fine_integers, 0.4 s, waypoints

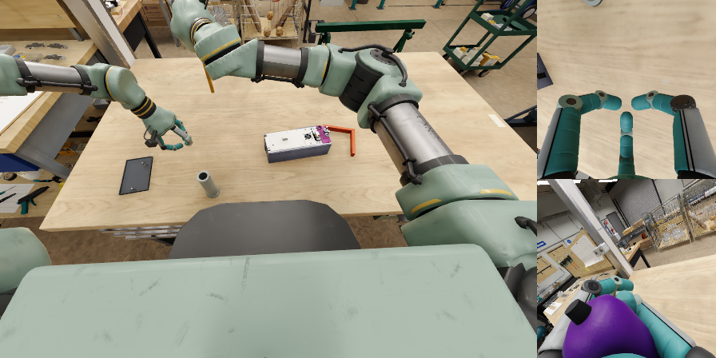R 655 184 393, 86 51 -1, 23 -40 -89, 11, tips 0 2 136, -14 -8 57, 18 -12 85. L 523 269 77, 1 -33 -94, -53 80 -28, 16, tips 0 16 133, 14 -8 132, -14 -8 133. Base. Camera 93 0 568, 49 -3 -87, -5 -100 0
65517,18433,39299,-16415,4754,-11644,1083,0,223,13593,-1369,-818,5659,1845,-1212,8478,52336,26923,7703,8294,-28989,4941,1643,0,1624,13272,1425,-787,13239,-1400,-801,13251,0,0,0

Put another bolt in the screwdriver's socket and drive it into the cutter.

65502,18647,39475,-16432,4764,-11660,0,0,403,13438,1139,1186,1959,-2177,303,2110,51460,36989,5803,4105,-30543,2894,1570,0,1627,13265,1436,-787,13233,-1414,-800,13245,28,-83,2
